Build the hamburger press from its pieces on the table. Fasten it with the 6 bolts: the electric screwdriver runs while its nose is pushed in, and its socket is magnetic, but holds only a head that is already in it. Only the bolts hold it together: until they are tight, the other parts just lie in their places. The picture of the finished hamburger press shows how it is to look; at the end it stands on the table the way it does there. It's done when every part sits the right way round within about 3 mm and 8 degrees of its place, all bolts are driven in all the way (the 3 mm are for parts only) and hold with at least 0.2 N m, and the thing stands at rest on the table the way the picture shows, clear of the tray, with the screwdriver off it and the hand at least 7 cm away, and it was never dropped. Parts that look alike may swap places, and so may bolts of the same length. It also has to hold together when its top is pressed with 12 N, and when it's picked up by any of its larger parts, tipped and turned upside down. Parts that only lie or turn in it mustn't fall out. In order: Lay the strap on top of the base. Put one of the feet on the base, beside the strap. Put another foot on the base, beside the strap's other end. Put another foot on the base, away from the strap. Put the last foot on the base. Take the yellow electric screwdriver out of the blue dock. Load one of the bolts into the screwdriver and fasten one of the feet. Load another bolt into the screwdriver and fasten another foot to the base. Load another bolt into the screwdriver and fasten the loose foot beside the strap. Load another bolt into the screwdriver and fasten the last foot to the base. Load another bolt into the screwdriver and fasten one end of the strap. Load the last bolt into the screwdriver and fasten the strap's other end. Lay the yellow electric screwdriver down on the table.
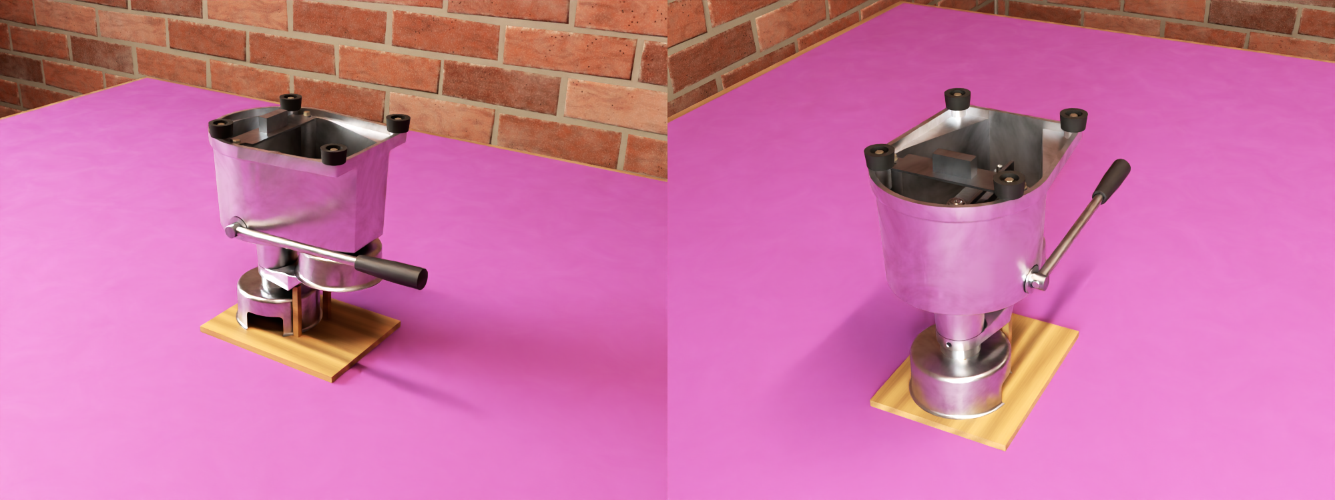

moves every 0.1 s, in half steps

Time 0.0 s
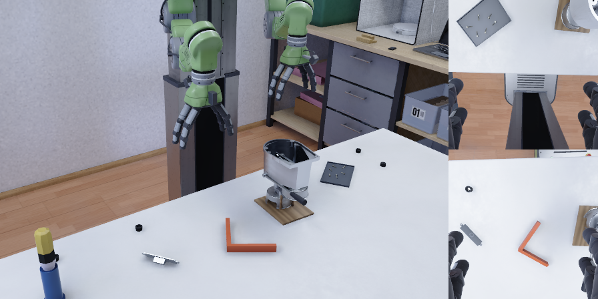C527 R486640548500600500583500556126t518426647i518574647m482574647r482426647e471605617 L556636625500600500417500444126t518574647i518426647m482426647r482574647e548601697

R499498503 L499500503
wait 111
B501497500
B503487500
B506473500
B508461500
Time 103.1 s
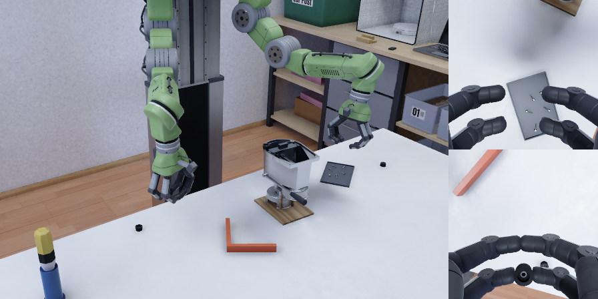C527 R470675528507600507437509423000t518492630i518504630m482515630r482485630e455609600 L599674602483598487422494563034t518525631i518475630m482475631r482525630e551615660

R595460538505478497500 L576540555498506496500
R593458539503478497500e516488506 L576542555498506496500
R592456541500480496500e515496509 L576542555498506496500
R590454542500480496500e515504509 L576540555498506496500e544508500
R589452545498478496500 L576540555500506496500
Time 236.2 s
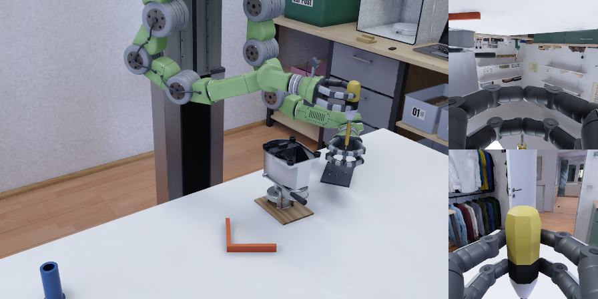C527 R588623572586507450450500414026t518479646i518522646m482521646r482479646e467639637 L588671571471505404596500471000t518506630i518493630m482494629r482506629e551661684

R495492503500502500500i501454471m501454471r501545472 L501500502504498505500t500501499i500499499m500498500r500502500
R488484503500504500500i501454471m501454471r501545472 L503502503507494510500t500508500i500493500m500492501r500509501
R476476509501512502500i501454471m501454471r501545472 L508504503513490518500t500513501i500488500m500487501r500513501
R461472516502520504500i501454471m501454471r501545472 L512506503521484526500t500512501i500488501m500488501r500512501
R441470525502532504500i501454470m501454471r501545472 L517506503525478535500
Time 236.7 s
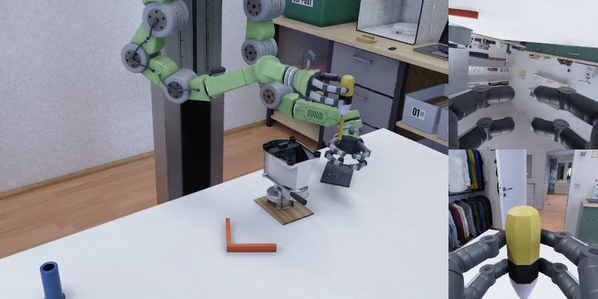C527 R582619574580509441441499420026t518479646i518522646m482521646r482479646e465638639 L591673572479513403596519481020t518518631i518482630m482482630r482518630e550661685

R425470528502540504500i501454471m501454471r501545472 L520510506528474542500
R417470530500548500500i501454471m501454471r501545472 L520510506529472544500
R413476531497552499500i501454471m501454471r501545472 L520510506528470542500
R416486532497550497500i501454470m501454471r501545472 L519512507528468542500
R421494530497546497500i501454471m501454471r501545472 L517512508526466543500
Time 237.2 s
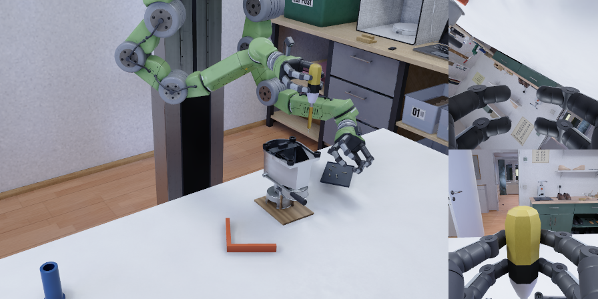C527 R559614581550508414413499450026t518479646i518521645m482521646r482479646e459641643 L597676573496532405582555515024t518520631i518480630m482480630r482520630e547660688

R434504524497538497500i501454471m501454471r501545472 L515512509524464542500
R449508519497528499500i501454471m501454471r501545472 L512514508524464542500
R470512512500518500500i501454471m501454471r501545472 L509514509525462539500
R487510506i501454470m501454471r501545472 L507514510524460537500
R495508503i501454471m501454471r501545472 L504514514522458538500
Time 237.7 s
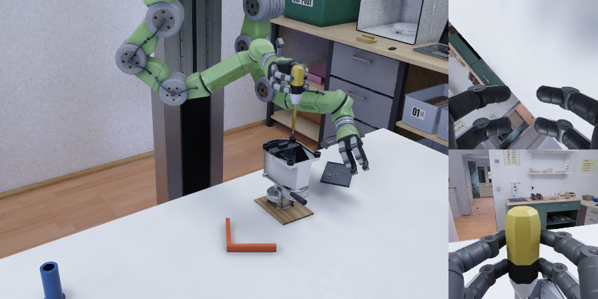C527 R550616584534507406406500466026t518479646i518521645m482521646r482479645e459643644 L601681575511553416546572551024t518520631i518480630m482480630r482520630e545656688

Ri501454471m501454471r501545472 L503514516521458536500
Ri501454471m501454471r501545472 L502512519520456535500
Ri501454471m501454471r501545472 L501512522520454535500
Ri501454471m501454471r501545472 L498512525520452533500
Ri501454471m501454471r501545472 L495514527519450531500
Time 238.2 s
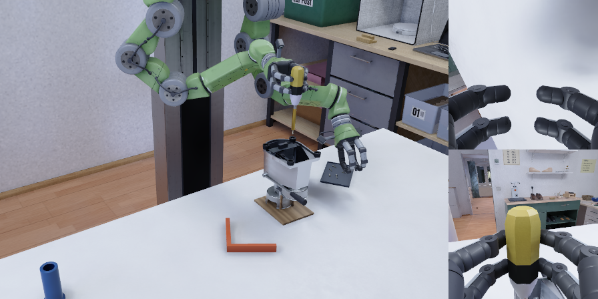C527 R550616584534507406406500466026t518479646i518521646m482521646r482479645e459643644 L602685581523572434498568574024t518520631i518480630m482480630r482520630e544652686

Ri501454471m501454471r501545472 L494512529518450529500e502492486
Ri501454471m501454471r501545472 L494510529518450529500
Ri501454471m501454471r501545472 L493512532515450528500
Ri501454471m501454471r501545472 L491512533515448528500
Ri501454470m501454471r501545472 L489516534515448528500
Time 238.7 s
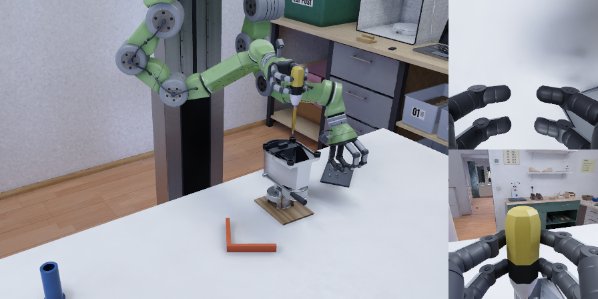C527 R550616584534507406406500466026t518479646i518521646m482521646r482479645e459643644 L600689590528586458448550569024t518520631i518480630m482480630r482520630e545649683

Ri501454470m501454471r501545472 L489514534513448529500
Ri501454471m501454471r501545472 L489516534513448529500
Ri501454471m501454471r501545472 L488518532515448528500
Ri501454471m501454471r501545472 L490520531515450528500
Ri501454471m501454471r501545472 L490518531515450528500
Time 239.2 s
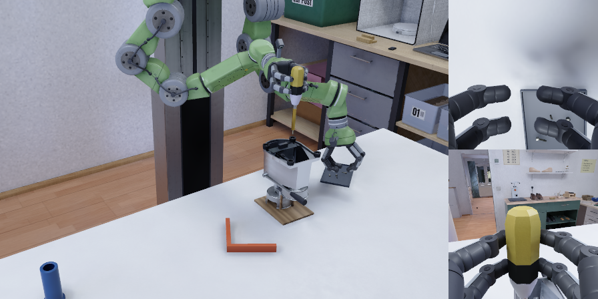C527 R550616584534507406406500466026t518479646i518521646m482521646r482479645e459643644 L598695599518596481412525541024t518520631i518480630m482480630r482520630e547644678

Ri501454470m501454471r501545472 L492518530515448528500
Ri501454470m501454471r501545472 L494518529514448526500
Ri501454471m501454471r501545472 L497514528515452522500
Ri501454471m501454471r501545472 L498510523513460518500
Ri501454471m501454471r501545472 L499508518510470513500
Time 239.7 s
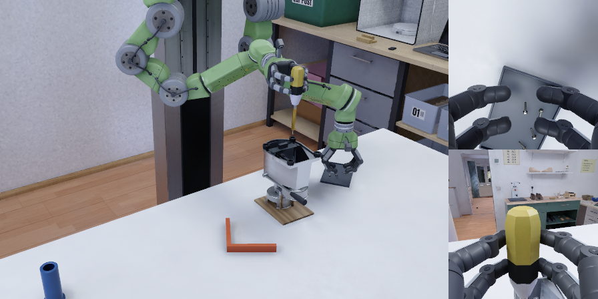C527 R550616584534507406406500466026t518479646i518521646m482521646r482479645e459643644 L597699606503600497400503502024t518520631i518480630m482480630r482520630e552639673

Ri501454470m501454471r501545472 L499504512507480510500
Ri501454470m501454471r501545472
Ri501454471m501454471r501545472
Ri501454471m501454471r501545472 L497500503
Ri501454471m501454471r501545472
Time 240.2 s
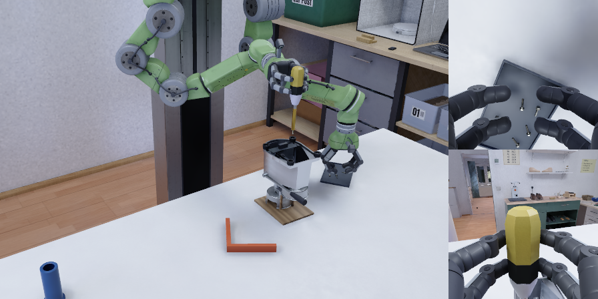C527 R550616584534507406406500466026t518479646i518521646m482521646r482479645e459643644 L597700607499600500400499496024t518520631i518480630m482480630r482520630e554637672

Ri501454470m501454471r501545472
Ri501454470m501454471r501545472
Ri501454470m501454471r501545472
Ri501454471m501454471r501545472
Ri501454471m501454471r501545472
R498500501i501454471m501454471r501545472
R498506501i501454470m501454471r501545472
R497510499i501454470m501454471r501545472e502514499
R497510499i501454470m501454471r501545472
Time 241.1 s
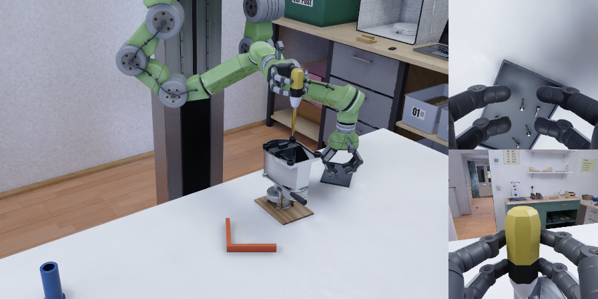C527 R550618584534507406406499466026t518479646i518521645m482521646r482479646e459644644 L597700607500600500400500496024t518520631i518480630m482480630r482520630e554638672

R498508501i501454471m501454471r501545472
R499504503i501454471m501454471r501545472e503510501
R499508503i501454470m501454471r501545472 Le501492497
R500506500i501454470m501454471r501545472e503510501 L498498501
R499504498i501454470m501454471r501545472
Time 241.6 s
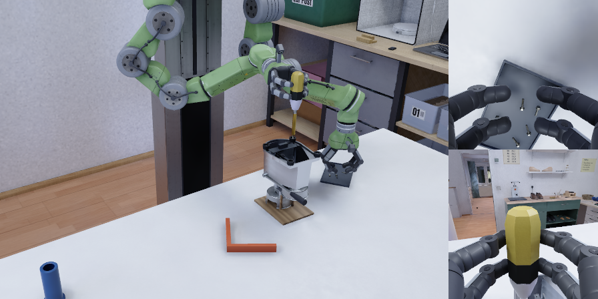C527 R550620584534507406406500466026t519479646i518521645m482521646r482479645e459646644 L597700607500600500400500496024t518520631i518480630m482480630r482520630e554637672

R498504501i501454471m501454471r501545472
R499502503i501454470m501454471r501545472
R499504503i501454470m501454471r501545472
R499506503i501454471m501454471r501545473
R497506503500500500500i501454471m501454471r501545472
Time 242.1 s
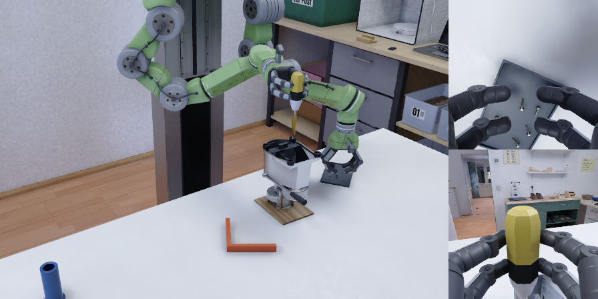C527 R550620584534507406406500466026t519479646i518521645m482521646r482479646e459647644 L597700607499600500400499496024t518520631i518480630m482480630r482520630e554638672

Ri501454471m501454471r501545472
R496504502i501454471m501454471r501545472
R497506499i501454471m501454471r501545473
Ri501454471m501454471r501545472
R499506498i501454470m501454471r501545472
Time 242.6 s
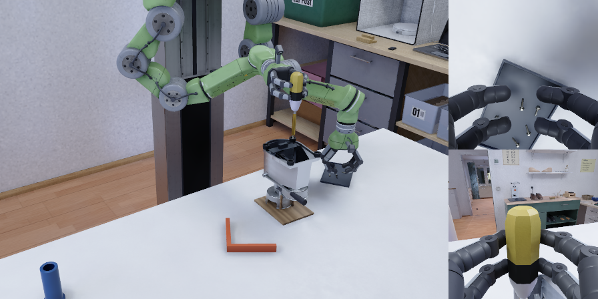C527 R550621584534506406406500466026t519479646i518522646m482521646r482479646e459647644 L597700607499600500400499496024t518520631i518480630m482480630r482520630e554638672

Ri501454470m501454471r501545472
R500506500i501454470m501454471r501545472
R501508502i501454470m501454471r501545472
Ri501454470m501454471r501545472e504508500
Ri501454471m501454471r501545473 Le500492500
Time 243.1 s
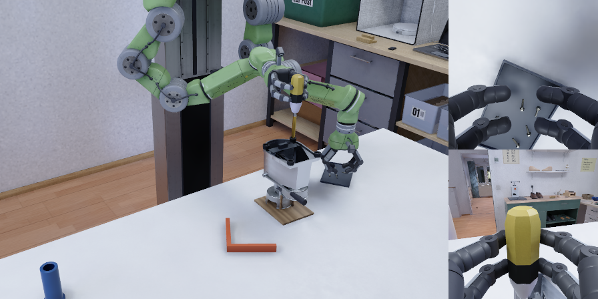C527 R550622583534507406406500466026t518479646i518521645m482521646r482479645e459648644 L597700607499600500400499496024t518520631i518480630m482480630r482520630e554638672

Ri501454471m501454471r501545473e502504499
R495496504i501454470m501454471r501545472
Ri501454470m501454471r501545472
Ri501454471m501454471r501545472
R498498501i501454471m501454471r501545473
Ri501454471m501454471r501545473
Ri501454471m501454471r501545473
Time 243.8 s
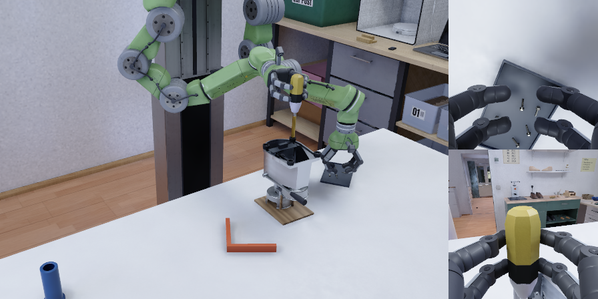C527 R550622584534507406406500466026t518479646i518521645m482521646r482479646e459649644 L597700607499600500400499496024t518520631i518480630m482480630r482520630e554638672

Ri501454470m501454471r501545472
Ri501454470m501454471r501545472
Ri501454471m501454471r501545473
Ri501454471m501454471r501545473
Ri501454471m501454471r501545473
Ri501454470m501454471r501545472
Ri501454470m501454471r501545472
Ri501454471m501454471r501545473
R498502501i501454471m501454471r501545473
R498506501i501454471m501454471r501545473
R497508503i501454470m501454471r501545472e502512499
R497510503i501454470m501454471r501545472
Ri501454471m501454471r501545473
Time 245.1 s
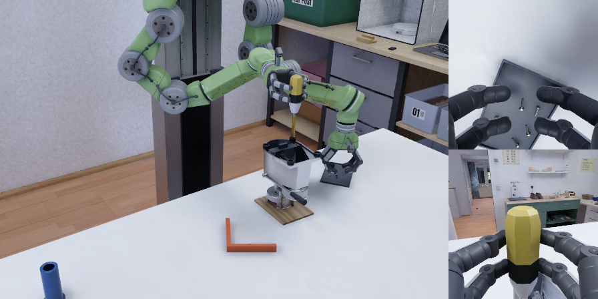C527 R550623584534506406406500466026t519479646i518521645m482521646r482479646e459650644 L597700607500600500400499496024t518520631i518480630m482480630r482520630e554639672

R499506503i501454471m501454471r501545473
R498506501i501454471m501454471r501545473
Ri501454471m501454471r501545473
R497506499i501454471m501454471r501545473
Ri501454470m501454471r501545472
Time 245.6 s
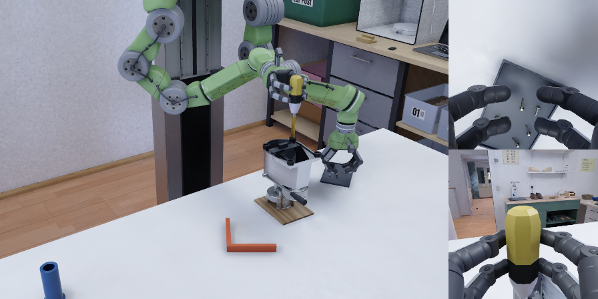C527 R550623584534506406406500466026t519479646i518521645m482521646r482479646e459650644 L597700607499600500400499496024t518520631i518480630m482480630r482520630e554639672

R499506498i501454470m501454471r501545472
R502506499i501454470m501454471r501545472
Ri501454470m501454471r501545472
R503504501i501454471m501454471r501545473
Ri501454471m501454471r501545473
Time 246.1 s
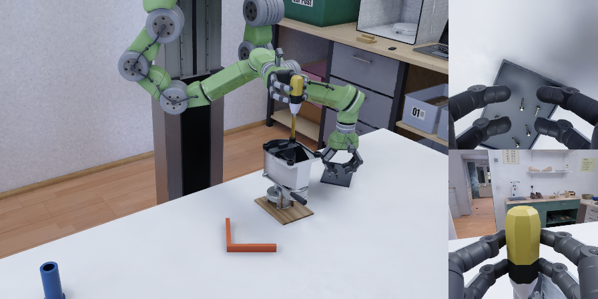C527 R550623583534507406406500466026t519479646i518521645m482521646r482479645e459650644 L597700607500600500400499496024t518520631i518480630m482480630r482520630e554639672

R501506502i501454471m501454471r501545473
R500506504i501454471m501454471r501545473
Ri501454471m501454471r501545473
R499504503i501454471m501454471r501545473
R497504503i501454471m501454471r501545473
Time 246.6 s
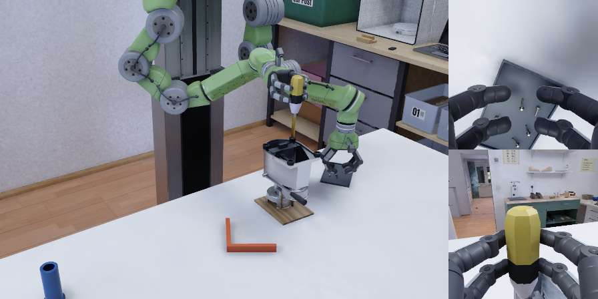C527 R550623584534507406406500466026t519479646i518521645m482521646r482479646e459650644 L597700607500600500400500496024t518520631i518480630m482480630r482520630e554639671

Ri501454471m501454471r501545473
R498506501i501454471m501454471r501545473
Ri501454471m501454471r501545473
R499506498i501454471m501454471r501545473
Ri501454471m501454471r501545473
Ri501454471m501454471r501545473
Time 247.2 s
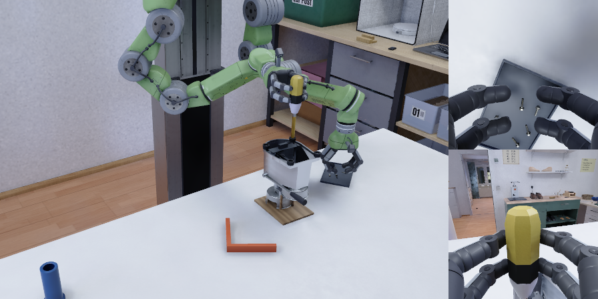C527 R550623584534507406406500466026t519479646i518521646m482521646r482479646e459650644 L597700607500600500400499496024t518520631i518480630m482480630r482520630e554639672

Ri501454471m501454471r501545473
Ri501454471m501454471r501545473
Ri501454471m501454471r501545473
Ri501454471m501454471r501545473
Ri501454471m501454471r501545473
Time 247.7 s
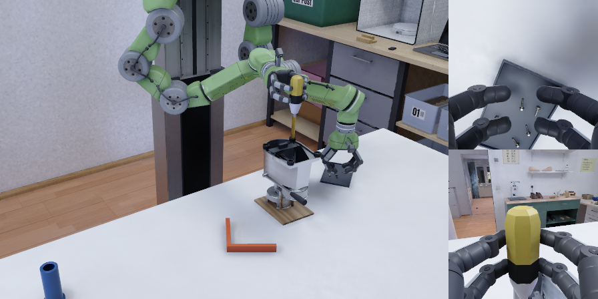C527 R550623584534507406406500466026t519479646i518521646m482521646r482479646e459650644 L597700607500600500400499496024t518520631i518480630m482480630r482520630e554639671

Ri501454471m501454471r501545473
Ri501454471m501454471r501545473
Ri501454471m501454471r501545473
Ri501454471m501454471r501545473
R499508503i501454471m501454471r501545473
Ri501454471m501454471r501545473
Ri501454471m501454471r501545473
Ri501454471m501454471r501545473
Ri501454471m501454471r501545473
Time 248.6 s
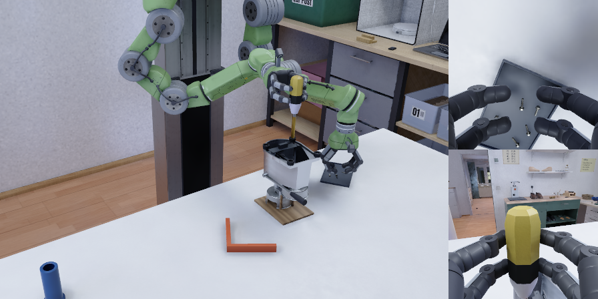C527 R550623584534506406406500466026t519479646i518521646m482521646r482479646e459650644 L597700607500600500400499496024t518520631i518480630m482480630r482520630e554639671

Ri501454471m501454471r501545473
Ri501454471m501454471r501545473
Ri501454471m501454471r501545473
Ri501454471m501454471r501545473
Ri501454471m501454471r501545473
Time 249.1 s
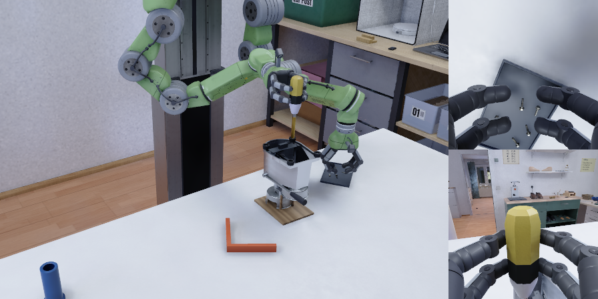C527 R550623584534507406406500466026t519479646i518521646m482521646r482479646e459650644 L597700607500600500400499496024t518520631i518480630m482480630r482520630e554639671

Ri501454471m501454471r501545473
Ri501454471m501454471r501545473
Ri501454471m501454471r501545473
Ri501454471m501454471r501545473
Ri501454471m501454471r501545473
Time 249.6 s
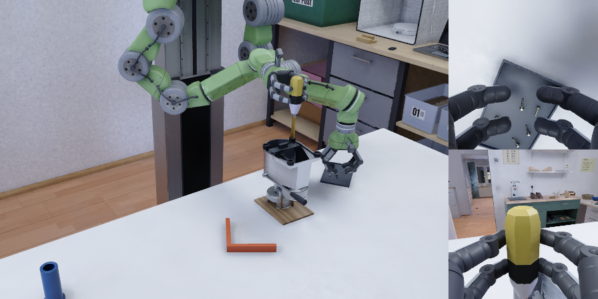C527 R550623584534507406406500466026t519479646i518521645m482521646r482479646e459650644 L597700607500600500400499496024t518520631i518480630m482480630r482520630e554639672

Ri501454471m501454471r501545473
Ri501454471m501454471r502545473
Ri501454471m501454471r502545473
Ri501454471m501454471r502545473
Ri501454471m501454471r502545473
Ri501454471m501454471r502545473
Ri501454471m502454471r502545473
Ri501454471m502454471r502545473
R498506501i501454471m502454471r502545473
R498508501i501454471m502454471r502545473
R498510501i502454471m502454471r502545473
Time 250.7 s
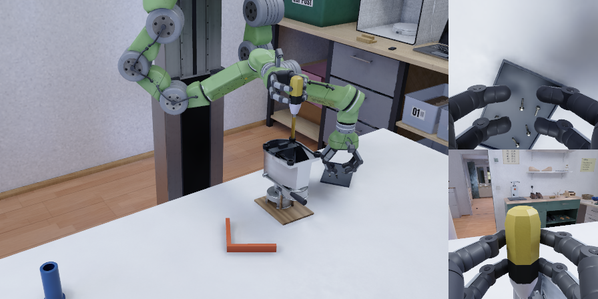C527 R550623584534507406406500466026t519479646i518521646m482521646r482479646e459650644 L597700607500600500400499496024t518520631i518480630m482480630r482520630e554639672

Ri502454471m502454471r502545473
Ri502454471m502454471r502545473e502510499
Ri502454471m502454471r502545473
Ri502454471m502454471r502545473
Ri502454471m502454471r502545473
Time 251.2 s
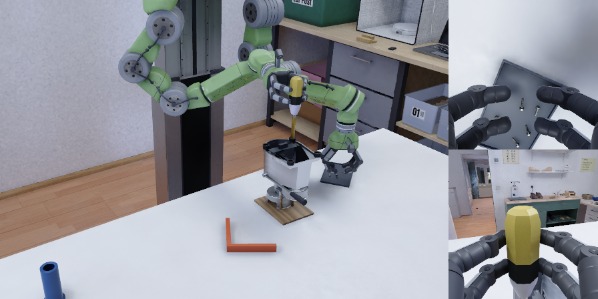C527 R550624584534506406406500466026t519479646i518521646m482521646r482479646e459652644 L597699607500600500400500496024t518520631i518480630m482480630r482520630e554639671

Ri502454471m502454471r502545473
Ri502454471m502454471r502545473
Ri502454471m502454471r502545473
Ri502454471m502454471r502545473
Ri502454471m502454471r502545473
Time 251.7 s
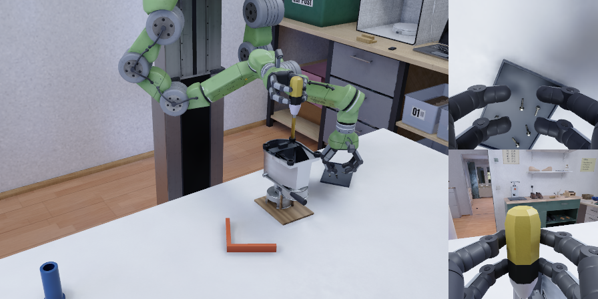C527 R550624584534507406406500466026t519479646i518521646m482521646r482479646e459652644 L597700607499600500400499496024t518520631i518480630m482480630r482520630e554639671

Ri502454471m502454471r502545473
Ri502454471m502454471r502545473
Ri502454471m502454471r502545473
Ri502454471m502454471r502545473
Ri502454471m502454471r502545473
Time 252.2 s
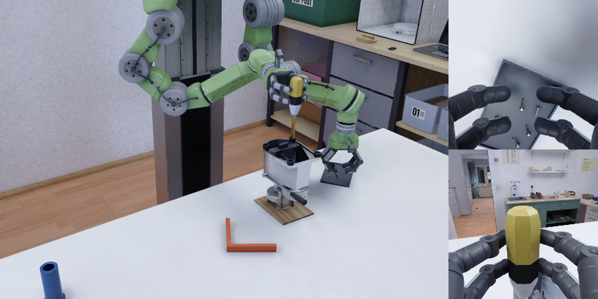C527 R550624584534507406406500466026t519479646i518521646m482521646r482479646e459652644 L597700607500600500400499496024t518520631i518480630m482480630r482520630e554639671

Ri502454471m502454471r502545473
Ri502454471m502454471r502545473
Ri502454471m502454471r502545473
Ri502454471m502454471r502545473
Ri502454471m502454471r502545473
